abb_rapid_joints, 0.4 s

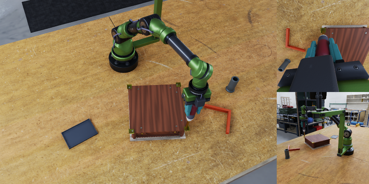R joints -12 42 -6 49 -29 100 -12, 557 79 236, 12 -3 -99, -19 -98 0, 33. Camera 943 -341 1097, -53 24 -81, 41 91 1
MoveAbsJ [-11.7,42.0,-5.9,48.7,-28.9,99.9,-12.1], vmax, fine, tool0;
g_MoveTo 33.4;

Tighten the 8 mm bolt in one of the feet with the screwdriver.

MoveAbsJ [-11.5,42.5,-5.8,48.8,-28.7,99.6,-12.0], vmax, fine, tool0;
g_MoveTo 22.9;
